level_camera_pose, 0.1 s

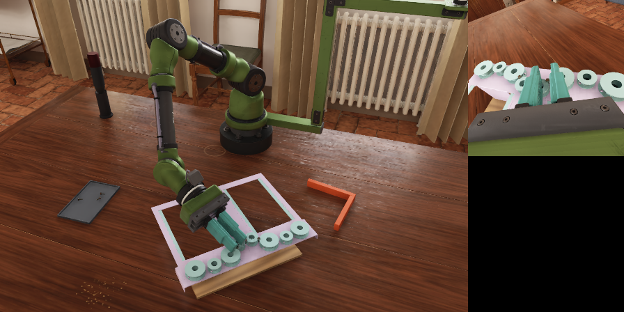R -6 619 565, 67 35 -65, -70 1 -72, 17. Camera 1478, -1 58 81, 100 1 0
R498655391567535435430501428017

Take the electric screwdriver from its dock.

R498652392567535434430501429020
